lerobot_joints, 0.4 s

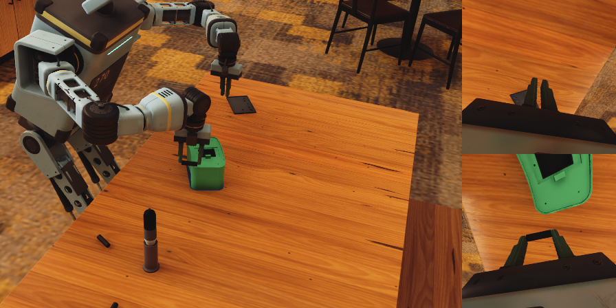R joints 109 40 -91 101 -93 91 -47, 495 -193 907, -5 -4 -100, 95 32 -6, 49. L joints 102 58 -82 115 83 -91 147, 449 281 912, 0 0 -100, -100 -1 0, 9. Torso joints 426. Base. Camera 1042 -1597 1923, -24 80 -55, 95 32 6
{"right_j1.pos": 109.4, "right_j2.pos": 39.6, "right_j3.pos": -90.7, "right_j4.pos": 100.8, "right_j5.pos": -92.8, "right_j6.pos": 90.6, "right_j7.pos": -47.2, "right_grip.pos": 45, "left_j1.pos": 102.1, "left_j2.pos": 58.4, "left_j3.pos": -81.6, "left_j4.pos": 115.3, "left_j5.pos": 83.1, "left_j6.pos": -90.8, "left_j7.pos": 146.5, "left_grip.pos": 8, "t1.pos": 425.9, "forward.pos": 0.0, "left.pos": 0.0, "turn_left.pos": 0.0}

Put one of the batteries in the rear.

{"right_j1.pos": 111.1, "right_j2.pos": 24.2, "right_j3.pos": -90.7, "right_j4.pos": 90.6, "right_j5.pos": -90.0, "right_j6.pos": 92.9, "right_j7.pos": -49.5, "right_grip.pos": 36, "left_j1.pos": 101.9, "left_j2.pos": 58.4, "left_j3.pos": -81.7, "left_j4.pos": 115.2, "left_j5.pos": 83.0, "left_j6.pos": -90.6, "left_j7.pos": 146.4, "left_grip.pos": 9, "t1.pos": 426.8, "forward.pos": 0.0, "left.pos": 0.0, "turn_left.pos": 0.0}
